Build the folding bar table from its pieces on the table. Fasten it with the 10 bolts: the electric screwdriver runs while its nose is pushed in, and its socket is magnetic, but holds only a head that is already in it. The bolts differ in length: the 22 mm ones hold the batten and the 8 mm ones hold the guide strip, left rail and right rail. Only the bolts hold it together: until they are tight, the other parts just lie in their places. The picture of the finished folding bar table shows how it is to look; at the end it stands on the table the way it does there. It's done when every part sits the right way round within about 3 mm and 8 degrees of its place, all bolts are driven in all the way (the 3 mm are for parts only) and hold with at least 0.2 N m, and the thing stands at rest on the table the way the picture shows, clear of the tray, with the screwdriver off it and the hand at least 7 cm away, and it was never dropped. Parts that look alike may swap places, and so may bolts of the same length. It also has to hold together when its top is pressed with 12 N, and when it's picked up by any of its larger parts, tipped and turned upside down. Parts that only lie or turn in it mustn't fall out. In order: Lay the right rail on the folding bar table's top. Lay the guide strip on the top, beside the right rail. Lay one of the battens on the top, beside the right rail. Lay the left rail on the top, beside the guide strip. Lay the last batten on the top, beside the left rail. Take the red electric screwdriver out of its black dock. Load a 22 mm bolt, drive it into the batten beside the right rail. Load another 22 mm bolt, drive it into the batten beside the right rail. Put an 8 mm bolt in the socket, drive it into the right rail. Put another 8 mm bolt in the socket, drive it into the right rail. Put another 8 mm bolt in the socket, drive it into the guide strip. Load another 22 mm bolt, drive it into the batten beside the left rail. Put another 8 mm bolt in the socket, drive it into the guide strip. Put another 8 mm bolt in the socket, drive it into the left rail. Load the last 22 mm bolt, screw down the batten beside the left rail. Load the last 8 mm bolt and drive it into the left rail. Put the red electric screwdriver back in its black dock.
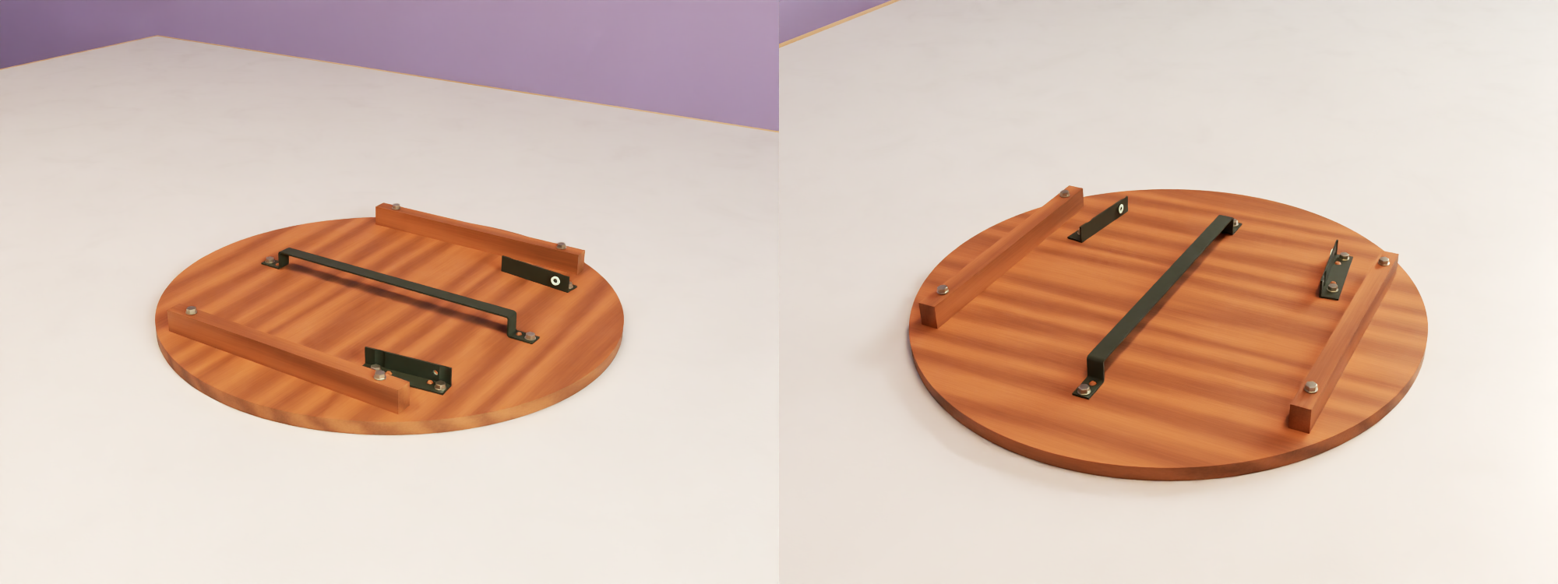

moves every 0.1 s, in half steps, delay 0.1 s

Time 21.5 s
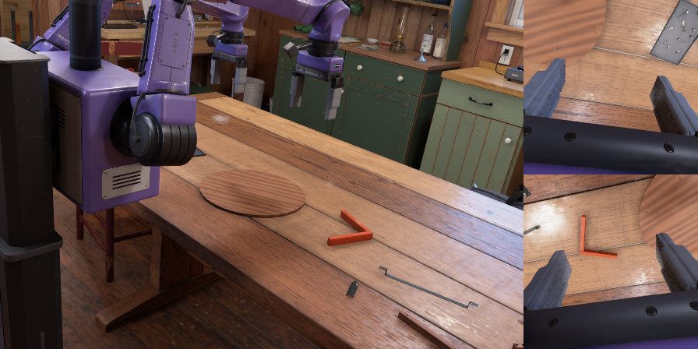C524 R539588537500600500430500571094e464523502 L486601627500600500429500570094e414533586

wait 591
L496502501
L487512502497494503500e492500512
L469526506494488507500e481502528
L450544506492480512500e467506549
L431558507489476516500e452510565
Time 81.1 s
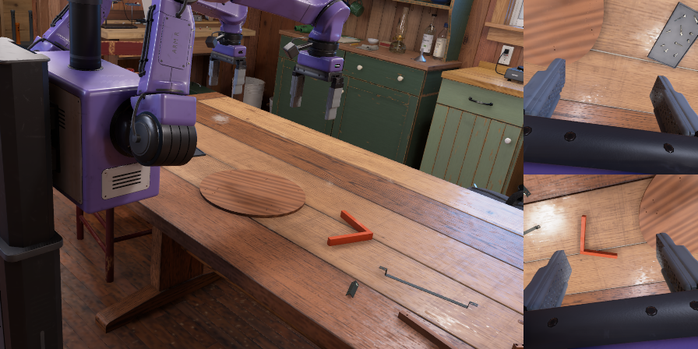C524 R539588537500600500430500571094e464523502 L483603628498600498426500567094e411533590

L418566503491472516500e437516580
L411570499491470516500e424524588
L413568491496470513500e412534593
L420562489500470508500e404544593
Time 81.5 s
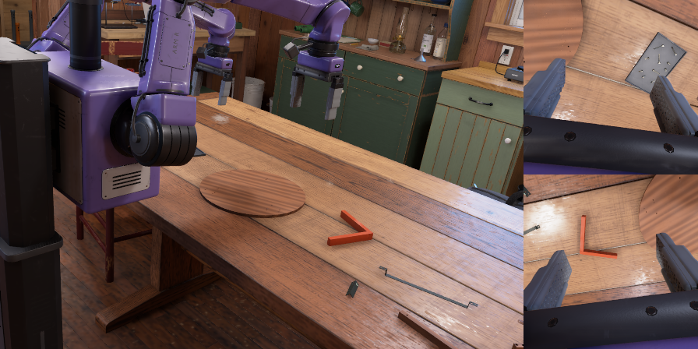C524 R539588537500600500430500571094e464523502 L469615628489599491416495554094e399536605

L430550490506472502500e400552585
L442538491509472496500e401558575
L454526495511474491500e405560560
L467516499512476487500e415556548
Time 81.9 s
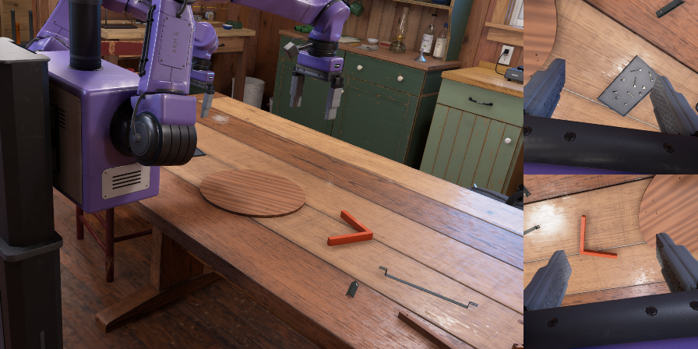C524 R539588538500600500430500571094e464523502 L458624626490599493408493539094e382546618

L477508502513478485500e427550535
L485502502510482486500e445538524
L491500502507488490500
hold
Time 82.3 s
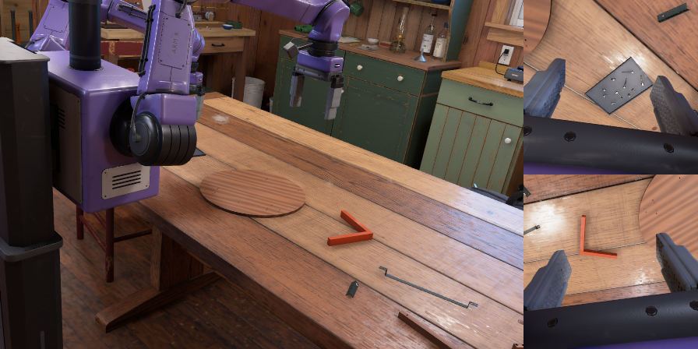C524 R539588537500600500430500571094e464523502 L454625627499600499404499527094e372553623

hold
hold
hold
hold
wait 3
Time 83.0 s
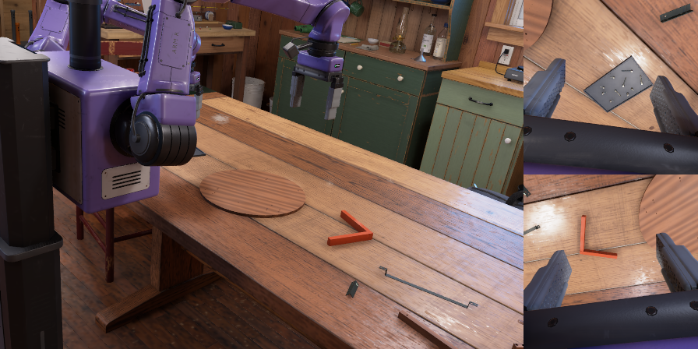C524 R539588537500600500430500571094e464523502 L453625627500600500403500525094e371553623

hold
R498502499499500502500
R495510496498502506500
R492520493495502511500e522496490
R487532488491504516500e534494483
R484542485488504519500e547494476
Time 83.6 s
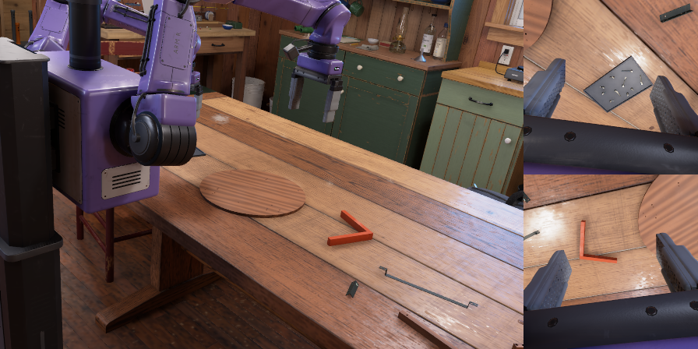C524 R538590537494600497431498572094e467523501 L453625627500600500403500525094e371553623

R476550481484504525500e558494473
R471554479483504528500e570496466
R467556476481504530500e582500461
R466556473478502531500e591508453
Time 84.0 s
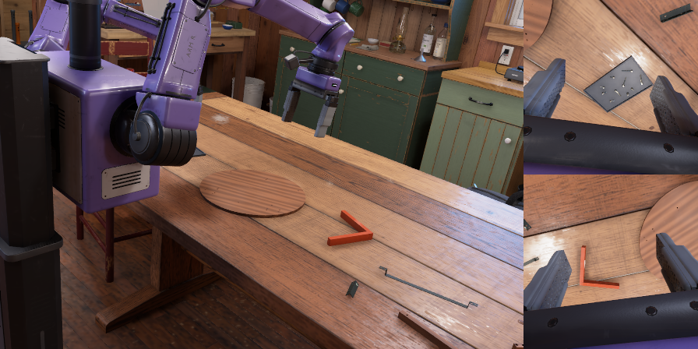C524 R533599533479597488433494574094e478522495 L453625627500600500403500525094e371553623

R467556470476502531500e601516448
R469552470478500527500e607524441
R474548469477498522500e609534434
R479542471480498517500e611546428
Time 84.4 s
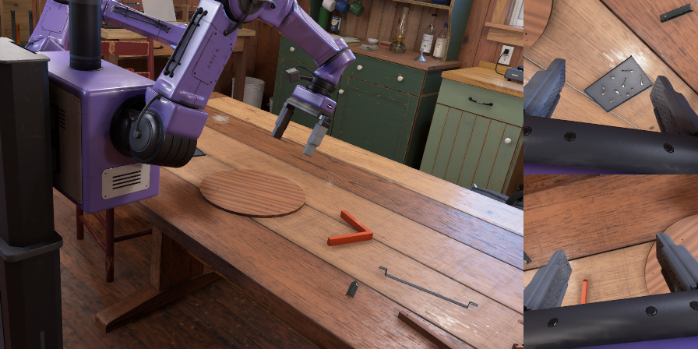C524 R528609528463590475435494575094e495525486 L453625627500600500403500525094e371553623

R489538472484500512500e608558421
R502532473488502505500e604568416
R514530473492504498500e599580412
R526526474496510491500e587590409
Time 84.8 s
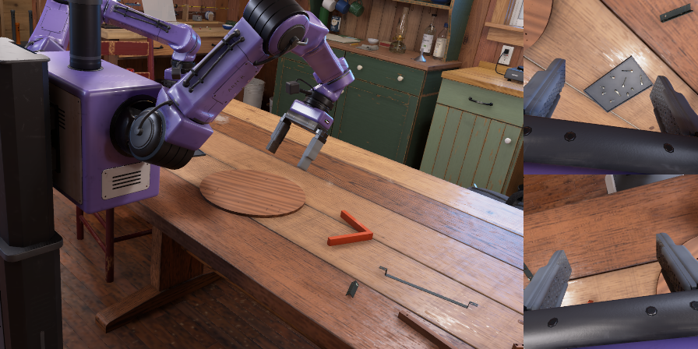C524 R527614524459586468435497576094e514536472 L453625627500600500403500525094e371553623

R539524474501516484500e575600405
R550522473504524478500e561606403
R561520468508532473500e547610403
R571518462510540472500e532612403
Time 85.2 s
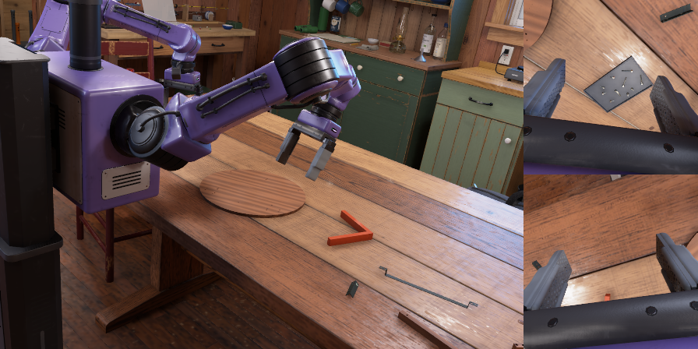C524 R535618519466590474445503583094e525554456 L453625627500600500403500525094e371553623

R578516454511548470500e517612405
R583514445511554468500e503608409
R583514437509558469500e491604416
R581514428508562471500
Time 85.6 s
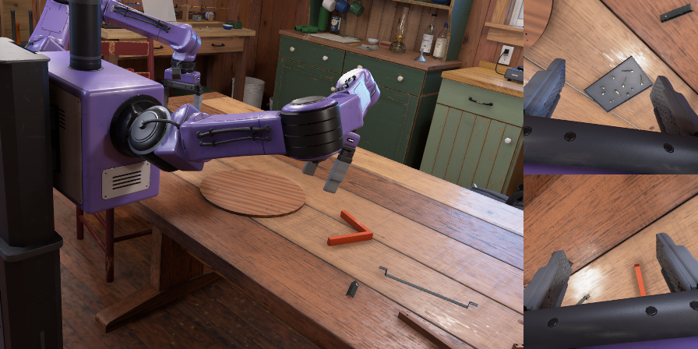C524 R549621510477597490473504596094e527573440 L453625627500600500403500525094e371553623

R577514420506562473500
R570512416503560474500
R561512413502558478500
R549510416502554480500e466562453
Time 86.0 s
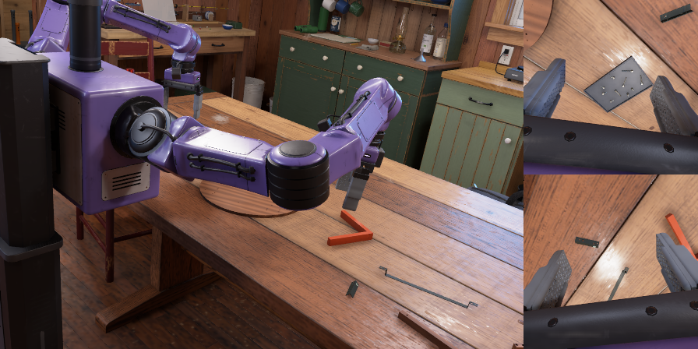C524 R561623496490600499510502599094e522587429 L453625627500600500403500525094e371553623

R541510424501548484500 Le501500502
R532508434500538487500e472534469
R521508448498530491500
R514502465498520493500
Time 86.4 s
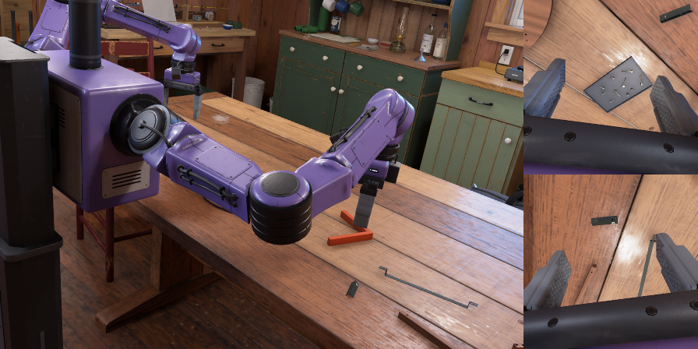C524 R568625484498600501535499594094e517595423 L453625627500600500403500525094e371553623

R506502481
R502500492
hold
hold
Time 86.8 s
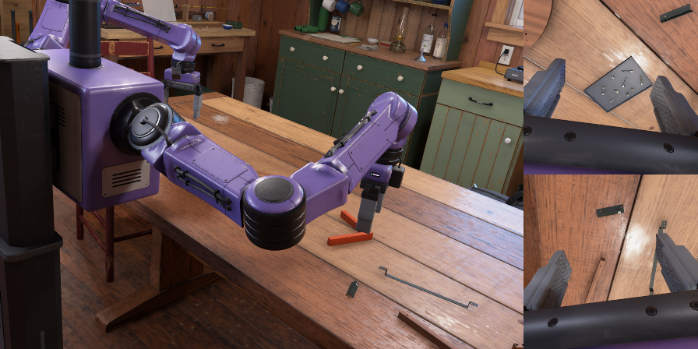C524 R569625482500600501540499592094e516596422 L453625627500600500403500525094e371553623

hold
R500500500
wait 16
R500500500500500500485
R499518502
R499540502500500500487
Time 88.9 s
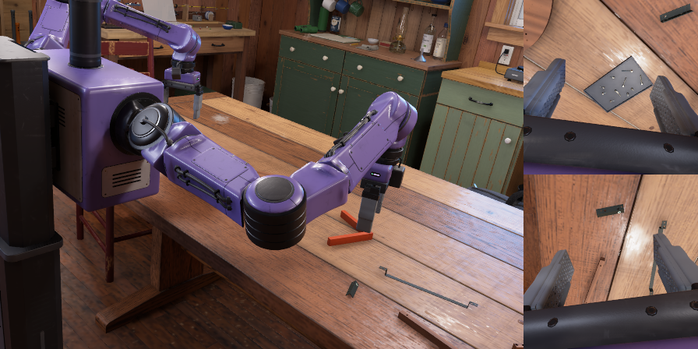C524 R569626482500600501540499592079e516596422 L453625627500600500403500525094e371553623

R499572502
R500596500
R501604498
R499600498
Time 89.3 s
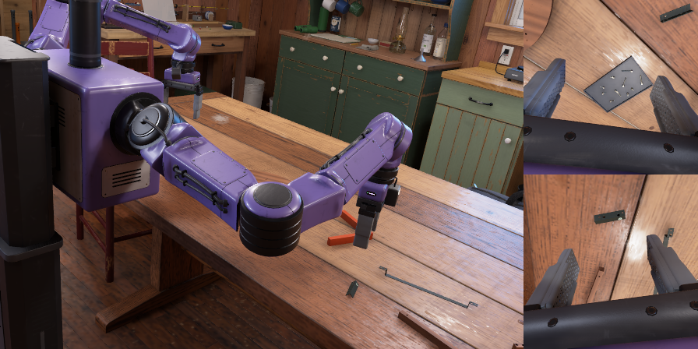C524 R569640482500600500540500592075e514599421 L453625627500600500403500525094e371553623

R499580498
R499560498
R499536498
hold
